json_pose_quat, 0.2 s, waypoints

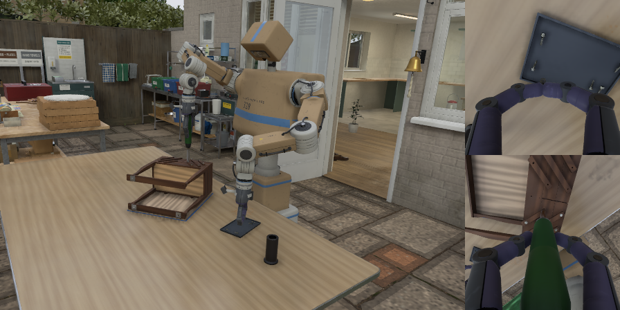R 380 -127 297, 0 -1 -100, -70 -72 1, 22, tips 0 -19 145, 0 21 146. L 387 306 41, 2 -1 -100, -75 -66 -1, 0, tips 0 7 129, 0 -5 130. Base. Camera 1124 1257 654, -56 -78 -28, -82 57 4
{"right": {"position": [0.380, -0.127, 0.297], "rotation": [0.005, 0.926, -0.377, 0.003], "gripper": 0.022, "thumb": [0.000, -0.019, 0.145], "index": [0.000, 0.021, 0.146]}, "left": {"position": [0.387, 0.306, 0.041], "rotation": [0.002, -0.911, 0.413, -0.012], "gripper": 0.000, "thumb": [0.000, 0.007, 0.129], "index": [0.000, -0.005, 0.130]}, "base": [0.000, 0.000, 0.000]}

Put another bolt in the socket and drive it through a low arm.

{"right": {"position": [0.378, -0.129, 0.303], "rotation": [0.006, 0.925, -0.379, 0.002], "gripper": 0.008, "thumb": [0.000, 0.009, 0.132], "index": [0.000, -0.020, 0.124]}, "left": {"position": [0.383, 0.288, 0.052], "rotation": [-0.052, -0.875, 0.480, -0.042], "thumb": [0.000, 0.006, 0.128], "index": [0.000, 0.000, 0.127]}, "base": [0.000, 0.000, -0.001]}
